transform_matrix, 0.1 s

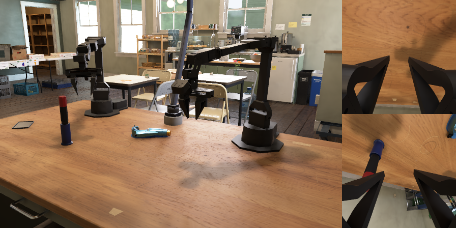R 420 -193 214, 35 33 -88, -65 76 3, 52. L 365 308 172, 1 -1 -100, 0 100 -1, 34. Camera 1244 776 450, -81 -52 -26, -54 84 0
right matrix: -0.678 -0.647 0.348 0.420 -0.558 0.762 0.328 -0.193 -0.477 0.029 -0.878 0.214; gripper: 0.052
left matrix: -1.000 0.002 0.009 0.365 0.002 1.000 -0.007 0.308 -0.009 -0.007 -1.000 0.172; gripper: 0.034

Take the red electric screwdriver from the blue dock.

right matrix: -0.741 -0.559 0.372 0.443 -0.492 0.829 0.265 -0.224 -0.457 0.013 -0.890 0.232; gripper: 0.055
left matrix: -1.000 0.002 0.008 0.365 0.002 1.000 -0.007 0.308 -0.008 -0.007 -1.000 0.172
